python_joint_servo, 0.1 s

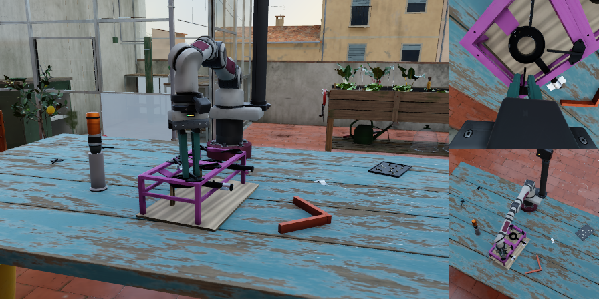R joints -5 69 30 -26 95 118, 578 59 112, 4 5 -100, -61 79 2, 13. Camera 1343 339 364, -94 -25 -24, -26 97 1
arm.servo_j([-0.082, 1.208, 0.519, -0.451, 1.651, 2.058])
arm.gripper.move(0.013)

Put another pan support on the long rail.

arm.servo_j([-0.073, 1.213, 0.459, -0.477, 1.734, 2.015])
